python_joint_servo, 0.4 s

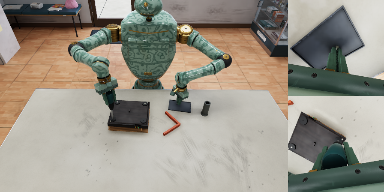R joints 105 39 -83 87 121 -102 39, 607 -195 220, 19 16 -97, 65 -76 0, 37. L joints 80 54 -93 124 -142 96 -13, 394 214 15, 0 0 -100, -84 -54 0, 2. Torso joints 244. Base. Camera 1397 13 991, -73 -3 -68, -3 100 0
right.servo_j([1.829, 0.687, -1.456, 1.512, 2.114, -1.772, 0.673])
right.gripper.move(0.037)
left.servo_j([1.392, 0.937, -1.625, 2.172, -2.484, 1.684, -0.231])
left.gripper.move(0.002)
torso.move(0.244)
base.move(0.000, 0.000, 0.000)

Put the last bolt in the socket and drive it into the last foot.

right.servo_j([1.819, 0.687, -1.457, 1.511, 2.104, -1.763, 0.668])
right.gripper.move(0.027)
left.servo_j([1.400, 0.937, -1.622, 2.176, -2.478, 1.692, -0.234])
left.gripper.move(0.000)
